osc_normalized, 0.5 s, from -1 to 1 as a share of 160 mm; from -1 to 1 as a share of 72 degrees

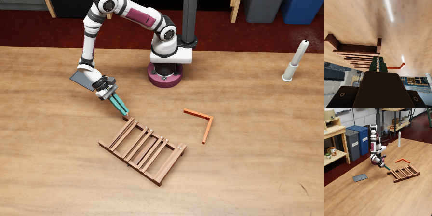R 266 -156 72, 36 57 -74, -85 53 0, 6. Camera 903 62 1084, -55 -5 -84, -6 100 -3

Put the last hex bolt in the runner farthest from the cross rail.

[0.047, 0.088, -0.008, -0.007, -0.018, -0.001, 0.92]
